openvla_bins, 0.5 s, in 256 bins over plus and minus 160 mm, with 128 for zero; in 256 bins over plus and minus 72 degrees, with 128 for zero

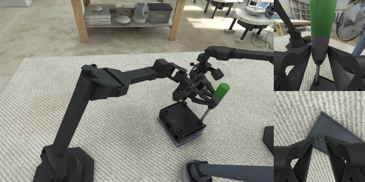R 326 -59 879, -10 63 77, 74 -47 48, 22. L 277 37 545, 72 61 -32, -67 51 -54, 32. Camera 625, 5 -68 -73

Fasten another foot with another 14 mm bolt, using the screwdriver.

128 128 128 128 128 128 85 130 128 128 128 128 128 105
